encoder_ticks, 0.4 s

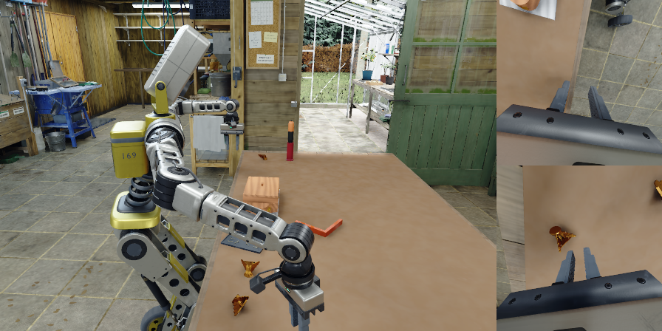R joints 107 90 -122 56 -77 73 -50, 307 -693 85, 10 3 -99, -23 97 0, 18. L joints 91 83 -87 111 92 -94 99, 369 394 172, 0 0 -100, -94 33 0, 36. Torso joints 365. Base. Camera 65 -1239 646, 22 92 -32, 97 -23 0
3266,3076,657,2686,1177,2884,1480,18,3083,2987,1060,3315,3090,980,3179,36,365,0,0,2048

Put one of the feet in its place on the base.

3188,3002,632,2509,1287,2851,1391,18,3083,2987,1060,3315,3090,981,3179,36,365,0,0,2048
